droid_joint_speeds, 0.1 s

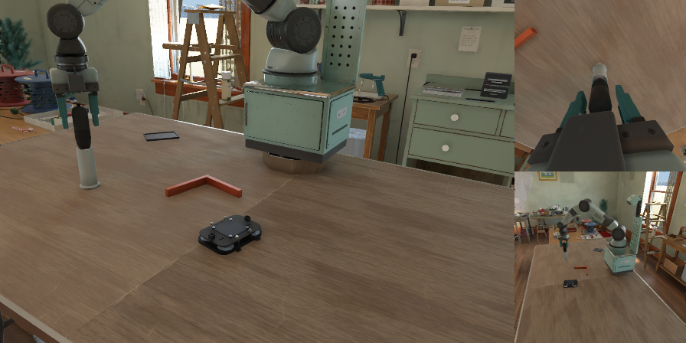R joints 32 49 -5 85 5 46 -99, 459 -351 168, 0 0 -100, 87 -50 0, 55. Camera 1023 478 414, -80 -48 -37, -52 85 3

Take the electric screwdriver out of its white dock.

[0.00, 0.02, 0.00, 0.00, 0.00, -0.02, 0.00, 0.41]
